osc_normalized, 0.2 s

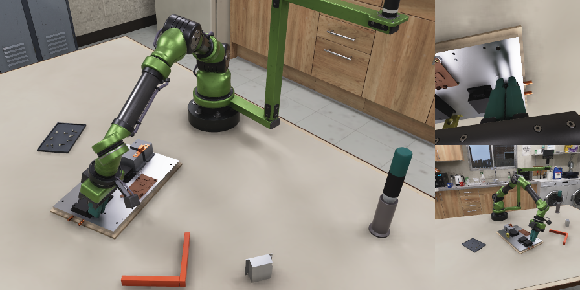R 510 157 39, 14 -33 -93, 93 37 1, 6. Camera 781 890 757, -54 -60 -59, -74 67 0

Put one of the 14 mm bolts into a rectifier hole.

[-0.001, 0.000, -0.016, 0.000, 0.000, 0.000, 1.00]
